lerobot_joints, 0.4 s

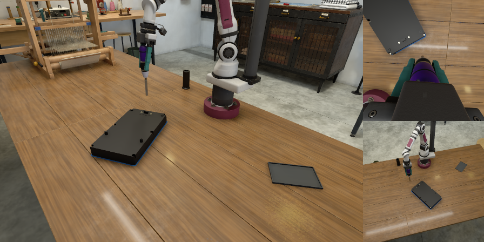R joints 46 7 116 -3 57 -65, 276 -228 221, 22 0 -98, -4 -100 -1, 35. Camera 803 615 538, -57 -64 -52, -75 66 1
{"j1.pos": 45.6, "j2.pos": 6.9, "j3.pos": 115.9, "j4.pos": -3.3, "j5.pos": 56.8, "j6.pos": -65.4, "grip.pos": 44}

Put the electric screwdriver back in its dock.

{"j1.pos": 59.4, "j2.pos": 0.4, "j3.pos": 120.0, "j4.pos": -6.9, "j5.pos": 58.0, "j6.pos": -52.2, "grip.pos": 0}
